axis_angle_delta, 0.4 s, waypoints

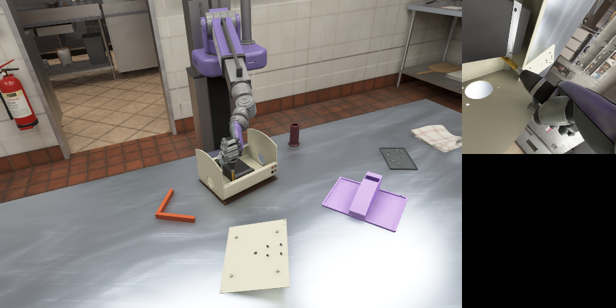R 755 -274 165, 17 -96 -22, 94 22 -26, 0, tips 37 65 102, 19 31 75, 6 29 74, -8 26 68, -20 29 64. Base. Camera 1576 -480 711, -81 26 -53, 34 94 -6

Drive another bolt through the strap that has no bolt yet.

position: 0.2 -0.1 0.2; rotation: 0.61 -0.65 -0.45 0.1; thumb: -0.3 0.8 -0.5; index: 0.1 0.0 -2.3; middle: 0.0 0.0 -0.1; ring: 0.0 0.3 -1.5; little: 0.4 0.1 -0.5
base: 0.0 0.0 0.0
